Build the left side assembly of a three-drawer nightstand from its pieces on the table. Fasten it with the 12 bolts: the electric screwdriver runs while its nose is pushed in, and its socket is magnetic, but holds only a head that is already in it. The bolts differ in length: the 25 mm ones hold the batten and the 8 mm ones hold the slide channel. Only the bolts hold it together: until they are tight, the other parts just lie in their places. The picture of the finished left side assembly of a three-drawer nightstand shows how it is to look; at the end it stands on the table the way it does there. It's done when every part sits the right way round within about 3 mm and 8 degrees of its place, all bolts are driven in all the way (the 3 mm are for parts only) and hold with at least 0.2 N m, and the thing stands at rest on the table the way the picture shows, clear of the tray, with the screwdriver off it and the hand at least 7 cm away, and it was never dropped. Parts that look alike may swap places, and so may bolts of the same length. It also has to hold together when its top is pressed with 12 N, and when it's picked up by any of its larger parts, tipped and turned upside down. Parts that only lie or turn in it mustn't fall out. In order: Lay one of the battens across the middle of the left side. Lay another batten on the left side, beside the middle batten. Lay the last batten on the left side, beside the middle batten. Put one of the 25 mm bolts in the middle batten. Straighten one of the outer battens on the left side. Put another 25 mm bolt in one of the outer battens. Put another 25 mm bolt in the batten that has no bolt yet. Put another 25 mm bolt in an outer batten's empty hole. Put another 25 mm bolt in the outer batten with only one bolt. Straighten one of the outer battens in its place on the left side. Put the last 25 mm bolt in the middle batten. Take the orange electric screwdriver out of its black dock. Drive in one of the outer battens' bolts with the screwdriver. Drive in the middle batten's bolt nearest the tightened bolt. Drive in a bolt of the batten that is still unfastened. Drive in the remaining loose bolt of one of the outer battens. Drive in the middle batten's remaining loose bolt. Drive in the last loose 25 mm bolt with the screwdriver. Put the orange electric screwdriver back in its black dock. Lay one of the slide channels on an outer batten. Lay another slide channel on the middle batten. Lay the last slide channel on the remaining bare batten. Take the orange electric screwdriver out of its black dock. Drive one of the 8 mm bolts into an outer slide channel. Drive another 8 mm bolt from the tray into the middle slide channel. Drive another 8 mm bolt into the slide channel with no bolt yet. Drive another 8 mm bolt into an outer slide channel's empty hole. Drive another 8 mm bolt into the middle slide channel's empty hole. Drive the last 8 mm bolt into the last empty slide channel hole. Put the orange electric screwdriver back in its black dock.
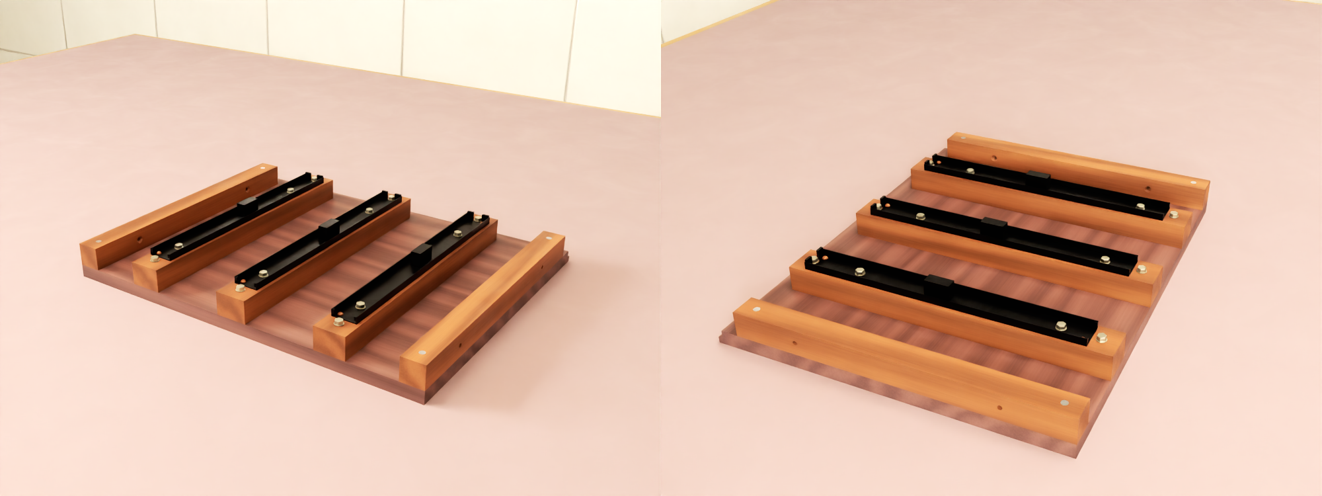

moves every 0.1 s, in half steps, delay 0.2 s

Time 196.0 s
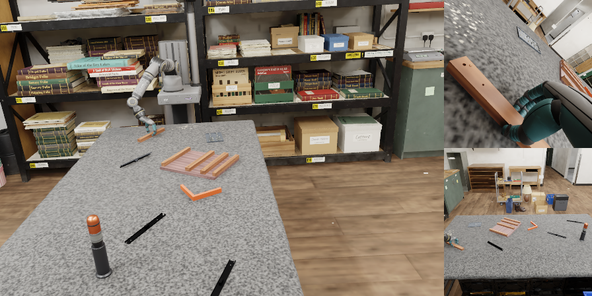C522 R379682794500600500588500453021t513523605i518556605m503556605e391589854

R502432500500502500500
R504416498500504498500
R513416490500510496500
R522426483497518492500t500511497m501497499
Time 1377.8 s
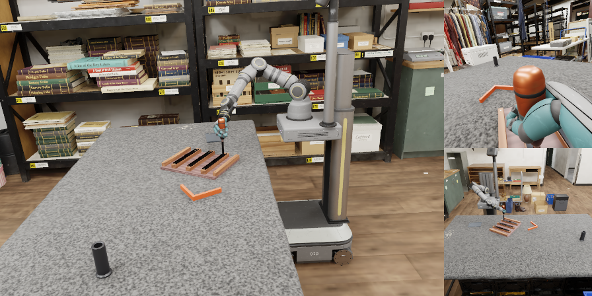C522 R491651676535560428411496454000t513533602i518539603m504537601e542589775

hold
hold
hold
hold
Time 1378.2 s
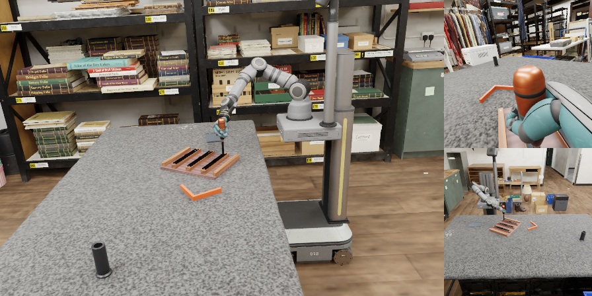C522 R491651676535560428411496454000t513533602i518539603m504537601e542589775

hold
hold
hold
hold
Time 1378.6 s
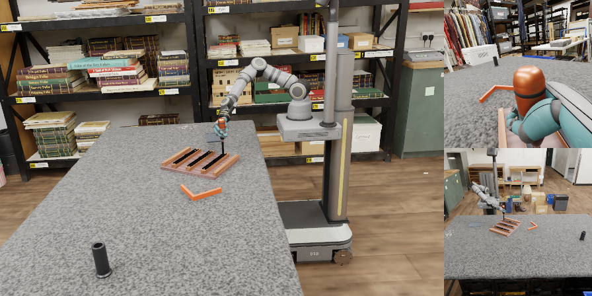C522 R491651676535560428411496454000t513533602i518539603m504537601e542589775

hold
hold
hold
hold
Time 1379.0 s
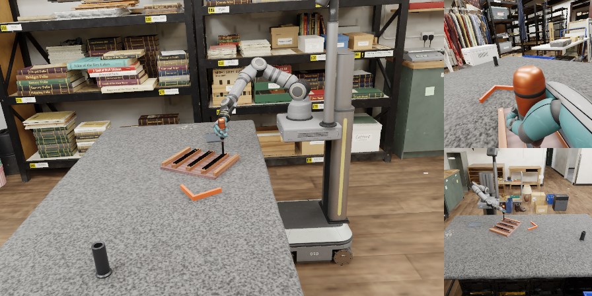C522 R491651676535560428411496454000t513533602i518539603m504537601e542589775

hold
hold
hold
hold
